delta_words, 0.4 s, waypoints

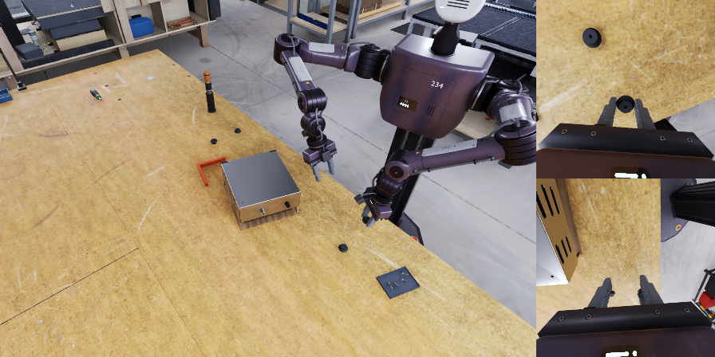R 208 832 868, 28 94 -20, 86 -15 48, 50. L 358 933 744, -11 99 8, -21 -11 97, 32. Base. Camera 1748, 0 70 71, 100 0 0

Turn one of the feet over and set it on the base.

R right 49 up 21 near 13 tipnear 18 ccw 7 tipright 16 L right 9 up 54 away 19 tipaway 20 ccw 13 tipleft 18 close 5 B500500500
